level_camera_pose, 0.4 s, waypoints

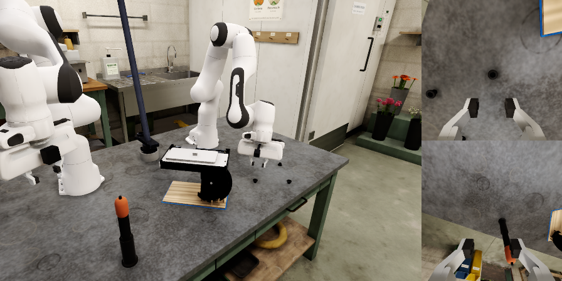R -423 351 562, 0 100 0, 41 0 91, 50. L 228 561 1009, -8 97 -24, -94 0 33, 37. Camera 649, 1 41 91, 100 -2 0
R394588390500600500541500591050 L557640502492597476406500533037

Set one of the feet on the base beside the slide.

L555657498
